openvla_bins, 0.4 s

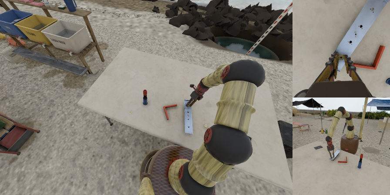R 385 62 998, -14 59 80, -88 30 -38, 21. Base. Camera 948, 0 -53 -85

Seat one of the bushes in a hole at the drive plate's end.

128 128 129 134 136 123 34 128 128 128
